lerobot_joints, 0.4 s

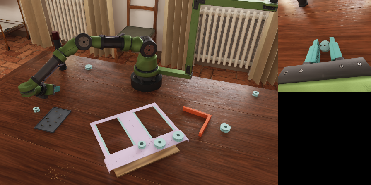R joints 52 72 23 54 -109 134 -84, 245 -413 790, -83 -13 -54, -15 99 0, 28. Camera 1028 359 1478, -76 -30 -58, -35 93 -1
{"j1.pos": 52.4, "j2.pos": 71.9, "j3.pos": 23.1, "j4.pos": 53.5, "j5.pos": -109.2, "j6.pos": 134.4, "j7.pos": -84.1, "grip.pos": 30}

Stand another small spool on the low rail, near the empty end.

{"j1.pos": 54.4, "j2.pos": 55.3, "j3.pos": 21.9, "j4.pos": 65.0, "j5.pos": -93.0, "j6.pos": 125.6, "j7.pos": -84.4, "grip.pos": 27}
